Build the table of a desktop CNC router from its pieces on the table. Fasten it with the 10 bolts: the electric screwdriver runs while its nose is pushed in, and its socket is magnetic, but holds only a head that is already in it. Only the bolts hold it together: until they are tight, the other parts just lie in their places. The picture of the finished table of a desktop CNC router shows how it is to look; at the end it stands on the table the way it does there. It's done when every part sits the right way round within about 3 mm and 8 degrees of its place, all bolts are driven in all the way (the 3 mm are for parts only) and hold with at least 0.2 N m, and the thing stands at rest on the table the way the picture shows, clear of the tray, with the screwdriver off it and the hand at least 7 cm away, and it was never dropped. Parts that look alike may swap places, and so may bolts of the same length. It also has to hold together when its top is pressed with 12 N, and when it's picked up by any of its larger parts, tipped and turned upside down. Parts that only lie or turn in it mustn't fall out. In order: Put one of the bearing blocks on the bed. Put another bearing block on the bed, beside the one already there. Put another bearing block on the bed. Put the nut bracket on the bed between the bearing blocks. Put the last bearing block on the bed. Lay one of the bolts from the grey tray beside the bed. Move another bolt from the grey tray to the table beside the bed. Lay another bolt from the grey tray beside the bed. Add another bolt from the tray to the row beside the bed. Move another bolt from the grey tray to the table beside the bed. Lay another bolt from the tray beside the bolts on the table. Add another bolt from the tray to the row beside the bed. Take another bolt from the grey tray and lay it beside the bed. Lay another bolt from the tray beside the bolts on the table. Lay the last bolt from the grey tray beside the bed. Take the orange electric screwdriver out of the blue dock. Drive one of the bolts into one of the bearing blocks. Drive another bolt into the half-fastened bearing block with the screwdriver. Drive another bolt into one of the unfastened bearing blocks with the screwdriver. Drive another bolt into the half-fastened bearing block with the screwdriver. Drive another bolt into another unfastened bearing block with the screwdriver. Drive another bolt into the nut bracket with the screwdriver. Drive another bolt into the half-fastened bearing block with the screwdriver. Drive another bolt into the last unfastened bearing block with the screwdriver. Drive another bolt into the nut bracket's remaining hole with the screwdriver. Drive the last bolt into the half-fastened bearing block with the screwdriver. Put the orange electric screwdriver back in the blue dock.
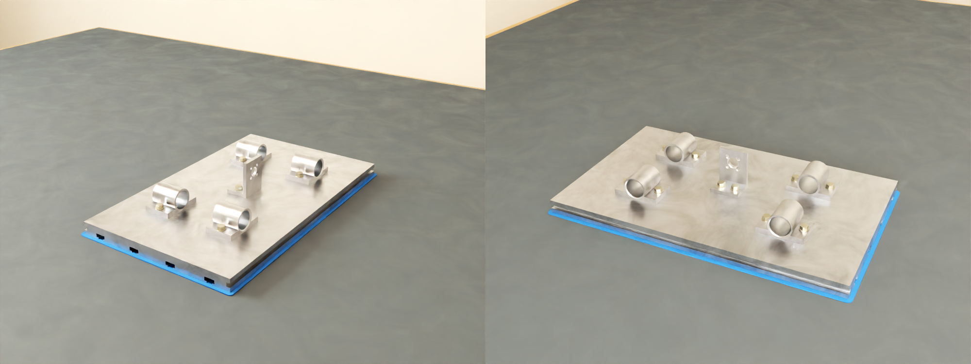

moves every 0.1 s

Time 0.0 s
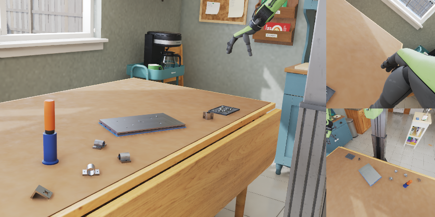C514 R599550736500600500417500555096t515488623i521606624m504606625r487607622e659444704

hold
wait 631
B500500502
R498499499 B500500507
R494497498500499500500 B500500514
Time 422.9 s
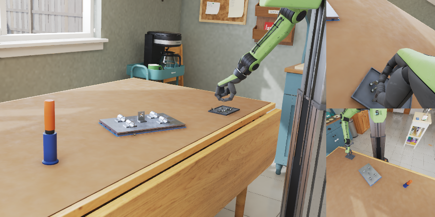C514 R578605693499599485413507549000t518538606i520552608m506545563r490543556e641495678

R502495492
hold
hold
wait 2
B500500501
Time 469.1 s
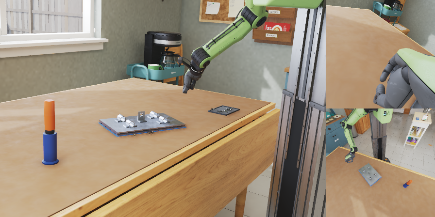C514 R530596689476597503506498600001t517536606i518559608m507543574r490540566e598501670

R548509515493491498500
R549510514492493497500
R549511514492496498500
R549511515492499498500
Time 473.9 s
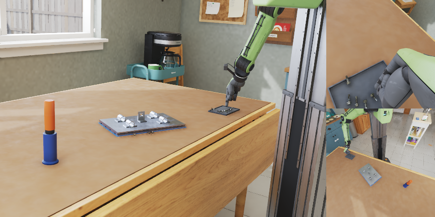C514 R584609704481595477503524597000t521544581i518546624m507543574r490540566e614491669

hold
hold
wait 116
R500497499
R500490499e500491500
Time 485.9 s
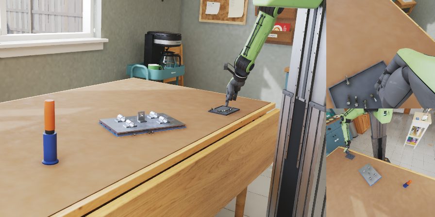C514 R584608704481595477503524597000t521544581i518546624m507543574r490540566e614491669

R499482500e500483499
R500477499e500478499
R500477499e500477499
R501480500e500480499
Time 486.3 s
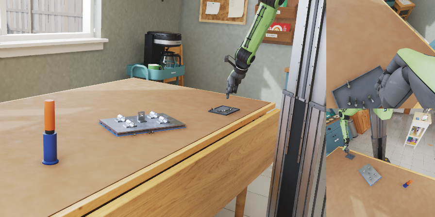C514 R584600704481595477503524597000t521544581i518546624m507543574r490540566e614482669

R500488500
hold
hold
R500499500
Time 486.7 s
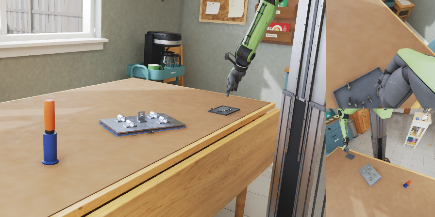C514 R584597704481595477503524597000t521544581i518546624m507543574r490540566e614479669

hold
hold
hold
Ri499503501
Rt500501509i498513503
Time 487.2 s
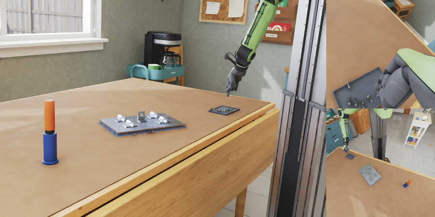C514 R584597704481595477503524597000t521544581i518546624m507543574r490540566e614479670

Rt498489533i497533505
Rt495462543i497543502
Rt494445531i499542498
Rt497459513i501532495
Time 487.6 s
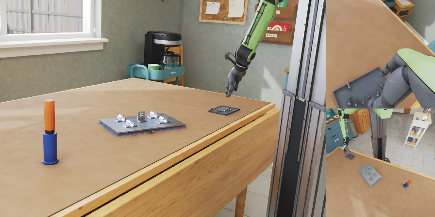C514 R584597704481595477503524597049t516503625i515590628m507543574r490540566e614479670

Rt499477499i501520495
Rt500491498
hold
hold
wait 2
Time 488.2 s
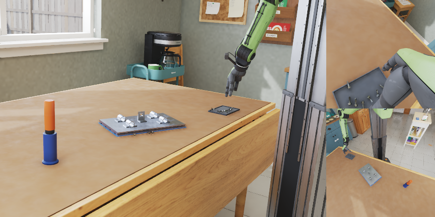C514 R584597704481595477503524597070t515487623i515601625m507543574r490540566e614479670

R499501500501501500500t500512501i500493500
R496503500502503500500i500489500
R494505501503506501500t500514501
R492506501504508501500t500510496i500489490
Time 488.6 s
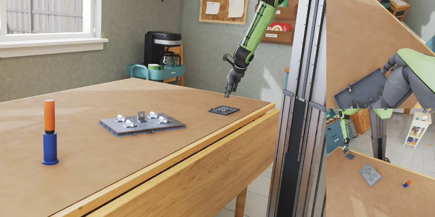C514 R582599705479596482509521597051t515501624i515590625m507543574r490540566e614481669

R491507501506509500500t500512489i500488482
R490508499506511500500t501512483i501489484
R488509498506512500500t501509486i501491491
R487509497507513500500t501511492i501490498
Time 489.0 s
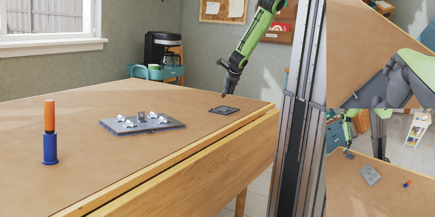C514 R578602705476597494525512596028t517516608i516575608m507543574r490540566e612487665

R487509495507514499500t500511497i501488500
R487508493506514499500t501511499i502488500
R488507492505513499500t501508500i501495500
R489505492504512499500t501505500i501495500
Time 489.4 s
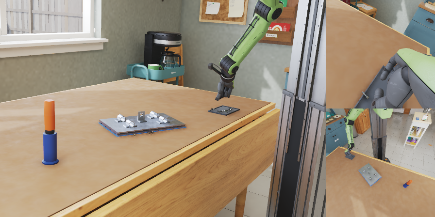C514 R573605703477597506542505591011t517527607i518563608m507543574r490540566e609495661

R490503492504510499500t500505500
R491502493503509499500t499497499i500497499
R492502493503508499500t500504497i501491496m500500498r500500498
R493502493502507499500t501511494i502486492m500500497r500500497
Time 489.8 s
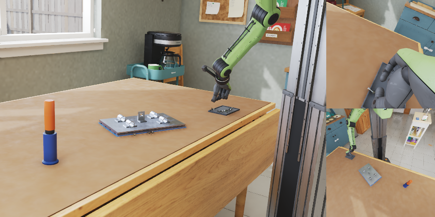C514 R569606699480597515555499584004t517531605i519556606m507543573r490540565e606501657

R495501494501505500500t502515493i503485491m500500497r500500497
Rt500497502i499507503m499500502r500500502
R500500499500501500500t500495504m499500502
Ri498510505m500500502
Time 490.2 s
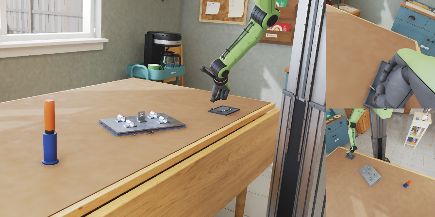C514 R568607698480597516558498581002t518533605i519558607m506543573r490540566e605502656

Rt500499502m500500501
hold
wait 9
R499503502
R498506505
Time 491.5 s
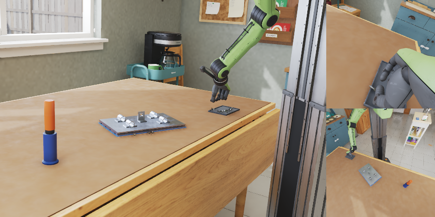C514 R568607699480597516558498581004t518533607i518561608m506543574r490540566e604503656

R497510507499501499500
R498513508
R498513506499501500500
R499511503499501500500
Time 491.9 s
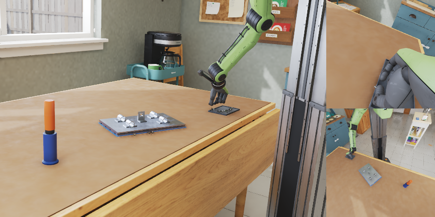C514 R567612701481597516559498581004t518533607i518561608m506543574r490540566e599507653

R499509501499501500500
R500507500499501499500
R500505500
R500504500499500500500
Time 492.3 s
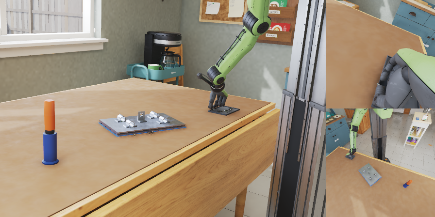C514 R567616702482597515560499580004t518533607i518561608m506543574r490540566e596510651

R500503500
R500503500
hold
hold
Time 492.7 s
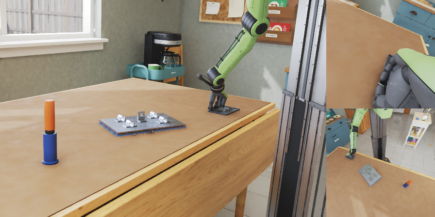C514 R567617702482597514560500580003t518534606i518561608m506543574r490540566e595510650

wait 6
Rt499499500
hold
hold
hold
Rt500503500i500497500
Rt500505500i500495500
hold
Ri501495500
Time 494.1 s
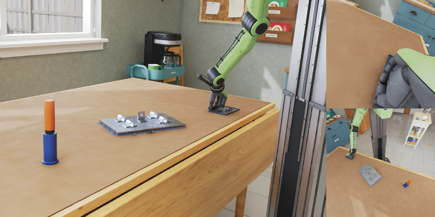C514 R567617702482597514560500580000t517536606i518557608m506543574r490540566e595510650

Ri501495500
Rt500501500
Rt500502500i500497500
Rt501504500
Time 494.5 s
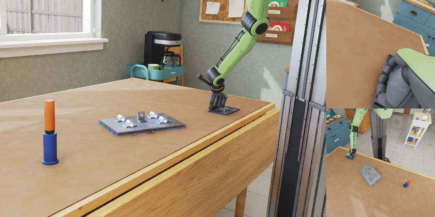C514 R567617702482597514560500580000t517538606i519553608m506543574r490540566e595510650

Rt501501499i500498499
Rt501502498i501496498m500500498r500500497
Rt501503497i501495497m500500497
R500499500t500504498i501495497m500500497r500500497
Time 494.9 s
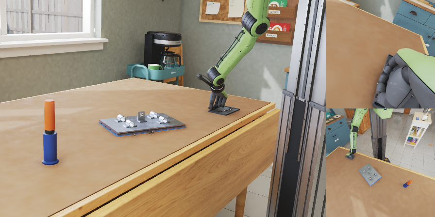C514 R567617702482597514560500580000t518538606i519552608m506543572r490540564e595510650

R500496500m500500497r500500497
R500493500501500500500m500500497r500500497
R500492500m500500497r500500497
R500494501m500500497r500500497
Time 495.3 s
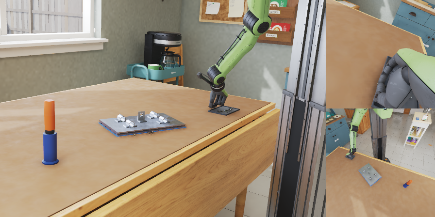C514 R567615702481597515559499580000t518538606i519552608m506543568r490540560e597509651

Rm500500497
Rm500500497r500501497
Rm500500497
Rm500501498
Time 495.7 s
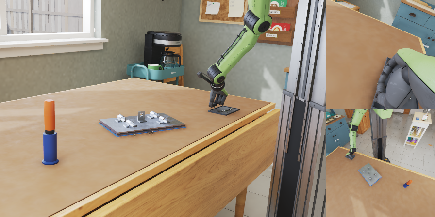C514 R567614702481597515559499580000t518538606i519552608m506543564r490541557e597508652

Rm500501498r500501499
Rm500501499
Rm500501499r500501499
hold
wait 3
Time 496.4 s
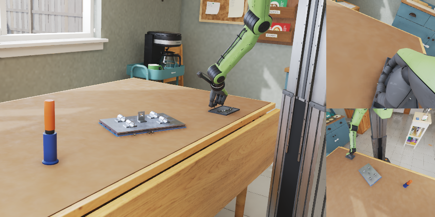C514 R567614702481597515559499580000t518538606i519552608m506545563r490543556e597508652

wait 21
Ri501495497
hold
hold
hold
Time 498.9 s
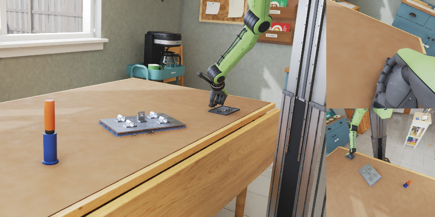C514 R567614702481597515559499580000t518538606i520552608m506545563r490543556e597508652

hold
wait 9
R499499499
R495498498500500500500
R490496496
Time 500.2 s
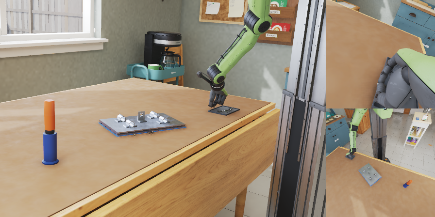C514 R566614702481597515559499580000t518538606i520552608m506545563r490543556e597508652

R484493494
R479491491500499501500
R474489489
R470486486501500501500
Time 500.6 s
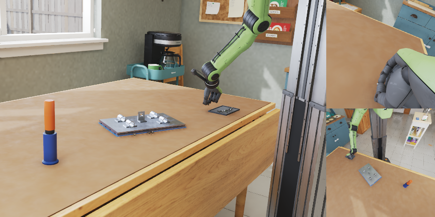C514 R559611699480597516559499581000t518538606i520552608m506545563r490543556e596508653

R465483482
R463481477500501500500
R464479471500502500500
R466477466499503500500
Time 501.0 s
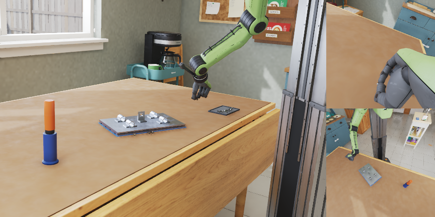C514 R543602688480596517560498580000t518538606i520552608m506545563r490543556e593509652

R469478463498504500500
R471481461497506499500
R473483459496507499500
R475485456495507498500
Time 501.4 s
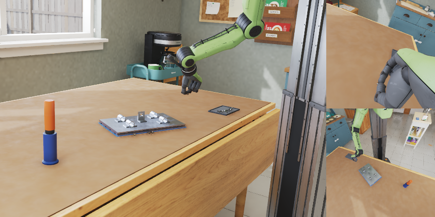C514 R531593671482597516566500575000t518538606i520552608m506545563r490543556e588514647

R477488455494508498500
R478492455493508498500t500504498
R478497454492508498500
R477501453492508498500
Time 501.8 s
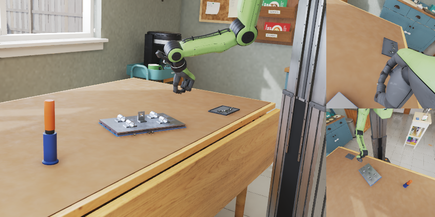C514 R522589651487599509574504567000t517538606i520552608m506545563r490543556e579520636

R476505454491507499500
R476510455491505499500
R477514456491505499500
R478517457491504500500
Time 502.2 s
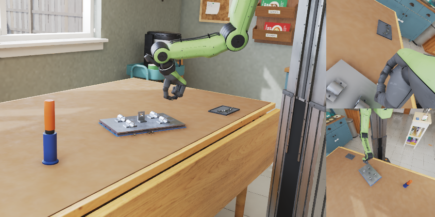C514 R513593631490599497580510559000t517538606i520552608m506545563r490543556e568524622

R480520460492503502500
R482522464493503503500
R484523468494503503500
R486524472495502504500
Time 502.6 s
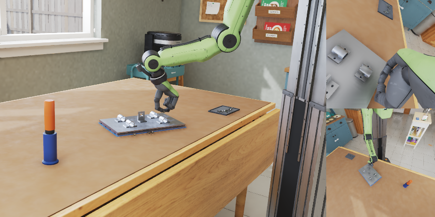C514 R505603615487598488582518554000t517538606i520552608m506545563r490543556e559525611

R490524477496502504500
R493523482497502505500
R495520487498502505500
R497516490498501504500
